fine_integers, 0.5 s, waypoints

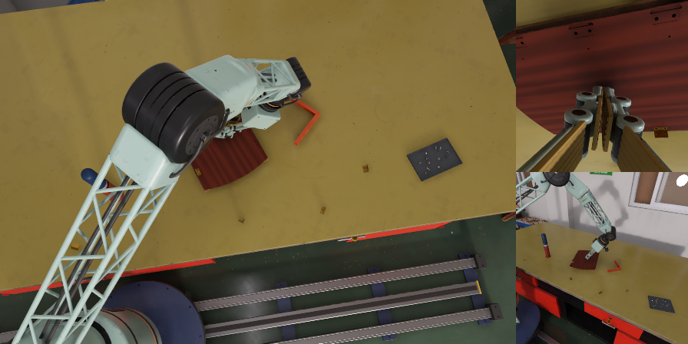R 622 -440 44, 0 58 -82, -100 0 0, 0. Base. Camera 107 -487 1235, 30 -4 -95, -14 -99 -1
62182,-44025,4378,-18652,18676,5911,6,0,0,0

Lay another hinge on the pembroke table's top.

62176,-44134,6236,-18669,18925,5843,0,0,0,0
